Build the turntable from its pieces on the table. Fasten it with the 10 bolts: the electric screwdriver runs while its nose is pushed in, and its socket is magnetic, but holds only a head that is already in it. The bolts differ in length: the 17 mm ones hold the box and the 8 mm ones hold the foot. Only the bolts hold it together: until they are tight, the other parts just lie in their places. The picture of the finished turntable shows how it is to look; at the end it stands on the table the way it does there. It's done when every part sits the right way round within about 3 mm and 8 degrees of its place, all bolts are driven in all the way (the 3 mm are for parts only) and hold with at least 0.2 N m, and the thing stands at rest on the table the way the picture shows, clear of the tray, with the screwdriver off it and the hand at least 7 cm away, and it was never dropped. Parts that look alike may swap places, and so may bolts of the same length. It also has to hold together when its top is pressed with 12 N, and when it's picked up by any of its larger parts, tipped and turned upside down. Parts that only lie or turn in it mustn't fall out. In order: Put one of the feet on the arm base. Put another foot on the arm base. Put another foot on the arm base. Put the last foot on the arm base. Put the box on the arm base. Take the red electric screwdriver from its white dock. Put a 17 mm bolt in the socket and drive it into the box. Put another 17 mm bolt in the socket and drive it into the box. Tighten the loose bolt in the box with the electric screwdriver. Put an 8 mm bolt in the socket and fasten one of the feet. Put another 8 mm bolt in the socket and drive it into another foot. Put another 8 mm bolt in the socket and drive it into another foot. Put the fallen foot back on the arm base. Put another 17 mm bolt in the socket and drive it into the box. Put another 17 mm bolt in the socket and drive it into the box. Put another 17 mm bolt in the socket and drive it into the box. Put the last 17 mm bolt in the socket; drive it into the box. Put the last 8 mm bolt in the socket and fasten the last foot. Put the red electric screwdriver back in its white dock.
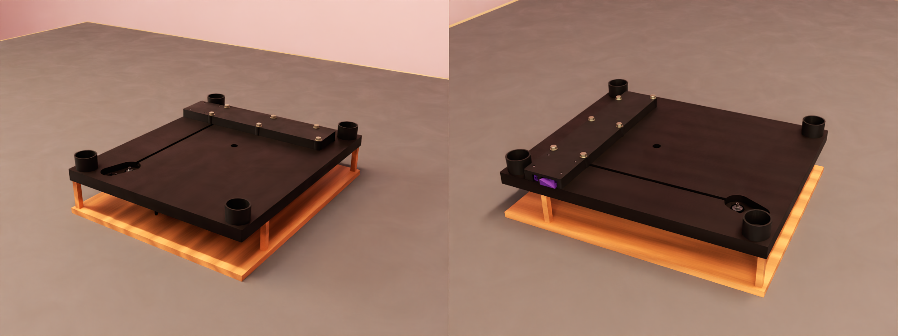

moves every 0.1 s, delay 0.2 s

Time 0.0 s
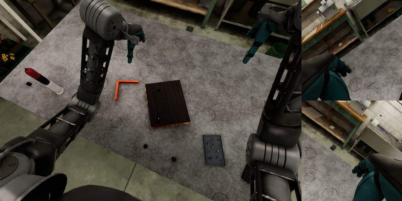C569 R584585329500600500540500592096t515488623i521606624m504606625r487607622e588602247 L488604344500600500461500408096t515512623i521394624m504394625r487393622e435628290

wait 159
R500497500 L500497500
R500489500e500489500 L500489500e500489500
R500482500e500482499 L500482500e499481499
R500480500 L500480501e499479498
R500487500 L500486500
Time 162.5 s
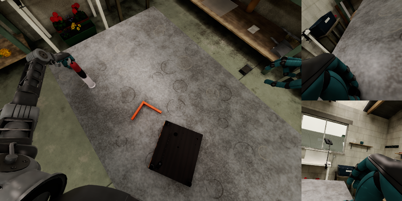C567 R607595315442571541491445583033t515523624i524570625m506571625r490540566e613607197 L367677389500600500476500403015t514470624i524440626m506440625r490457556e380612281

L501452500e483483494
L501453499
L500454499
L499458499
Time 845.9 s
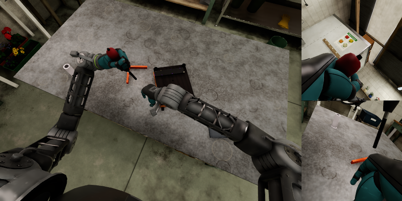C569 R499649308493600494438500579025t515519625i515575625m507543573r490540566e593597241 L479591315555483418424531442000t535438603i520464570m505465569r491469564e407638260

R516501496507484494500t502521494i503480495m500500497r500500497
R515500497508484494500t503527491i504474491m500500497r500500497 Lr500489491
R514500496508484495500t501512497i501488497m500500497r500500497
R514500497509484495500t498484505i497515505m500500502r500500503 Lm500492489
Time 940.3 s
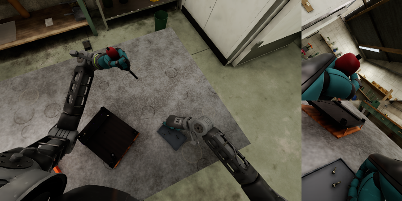C569 R529686279493600498409494540000t518541604i519555606m506545563r490543556e601626197 L479593313556483419425531442000t535436603i520461567m505462567r490465561e408641258

R500501500i501496499
hold
Rt500503499
Rt500501500i500499499m500500501r500500501
Rm500500502r500500502 Lr500492494
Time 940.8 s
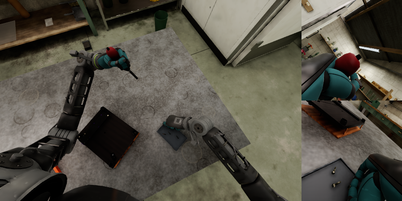C569 R528683279493600498409495540000t518541604i519554606m506545563r490543556e600623198 L477590314556483419425531442000t535436603i520461567m505462567r490465561e407638258

Rm500499503r500499503
Rt500502500i500498500
R500500500m500500501
R500499500t500503499i500497499r500500499
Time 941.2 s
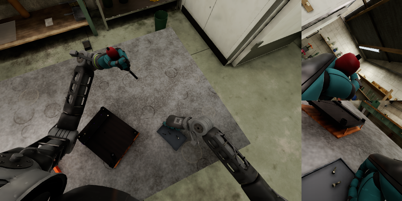C569 R528683279493600498409495540000t518541604i519555606m506544565r490542558e600623198 L477590314556483419425531442000t535436603i520461567m505462566r491465561e407638258

R500498500i500496498m500501499r500501499
R500497501t501504498i501496498r500501498
R500495501m500500498 Lm500493492
R500493501i501496498
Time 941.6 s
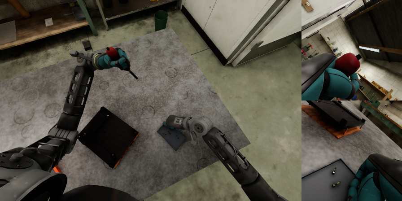C569 R529686279493600498409495540000t518541605i519554607m506544565r490542558e602626197 L479593313556483419425531442000t535436603i520461567m505462566r491465561e408641258

R500492501t500505498m500500499
R500495501
R500498500m500501499r500501499
hold
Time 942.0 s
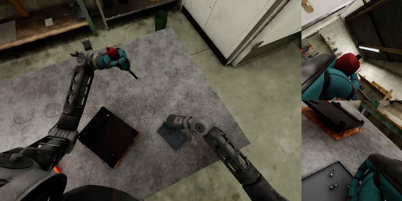C569 R528680279493600498409495540000t518541605i519554607m506544563r490543557e600622198 L477590314556482419425531442000t535436603i520461567m505462567r491465561e407638258

Ri501495497
hold
Lr499493494
hold
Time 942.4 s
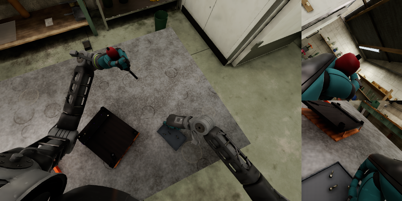C569 R528679279493600498409495540000t518542605i519554607m506545563r490544556e601622198 L477590314556483419425531442000t535436603i520461567m505462567r491465561e407638258

hold
Lm501493492
hold
Lr499492494
hold
hold
hold
Rt501504497
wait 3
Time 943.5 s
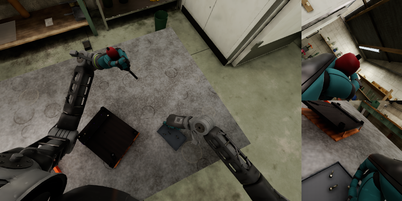C569 R528679279493600498409495540000t518542605i520554607m506545563r490544556e601622198 L477590314556483419425531442000t535436603i520461567m506462567r490465561e407638258

Ri500496498
hold
hold
Lm500494491
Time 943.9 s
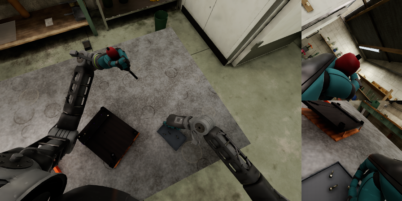C569 R528679279493600498409495540000t518541605i519554607m506545563r490544556e601622198 L477590314556483419425531442000t535436603i520461567m506462567r490465561e407638258

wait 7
Lm500493492
R500495500 Lr500492495
R500484500
R501473502498502501500
